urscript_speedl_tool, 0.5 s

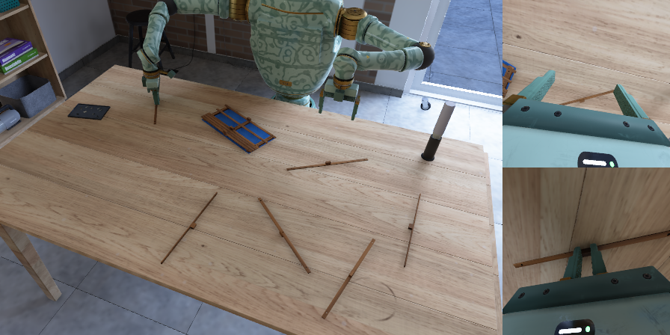R -409 931 1433, -1 100 0, 13 0 -99, 17. L 322 815 1176, 0 100 0, 93 0 -36, 110. Base. Camera 948, 0 68 73, 100 -1 0

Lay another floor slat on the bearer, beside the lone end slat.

speedl(in_tool([0.000, 0.000, -0.017, 0.00, 0.00, -0.01]), a=5) # right
rq_move(255) # right
speedl(in_tool([0.000, 0.000, 0.000, 0.00, 0.00, 0.00]), a=5) # left
rq_move(0) # left
set_base([0.000, 0.000, 0.000])
